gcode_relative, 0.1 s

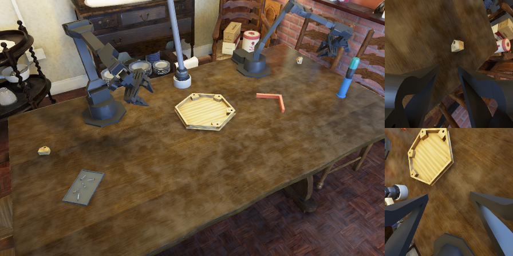R 308 -308 954, -2 53 -84, 70 -59 -39, 66. L 236 801 865, -58 -14 -80, -74 51 44, 30. Camera 1238 -595 1619, -66 35 -66, 47 88 0

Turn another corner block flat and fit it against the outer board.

T2 G91 G1 X-14.7 Y0.0 Z-5.2 A-4.7 B-1.1 C2.0 S29.7
